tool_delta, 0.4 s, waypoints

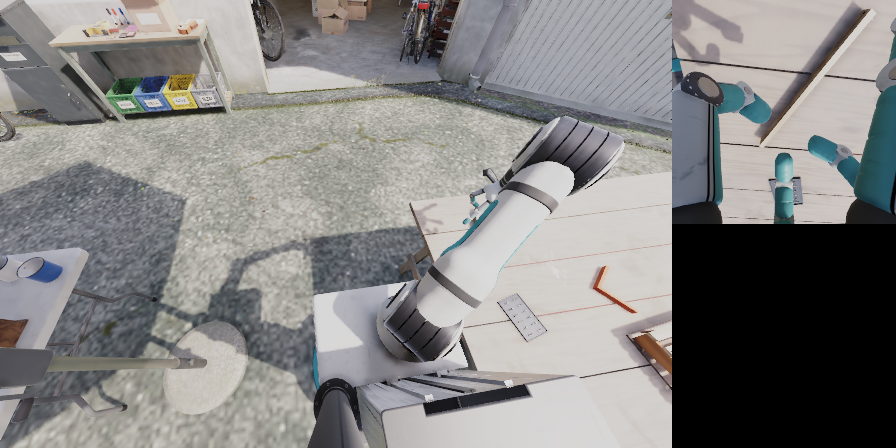R 589 731 517, 0 100 -1, 77 0 -64, 46, tips 0 -31 132, 113 -36 129, 18 25 132, -18 25 132, -112 -36 130. Base. Head -8 58. Camera 1655, 0 85 53, 100 0 0

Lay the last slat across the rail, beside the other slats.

R500500500501500500501t500500500i500500500m500500500r500500500l497499498 B544500501 E499500
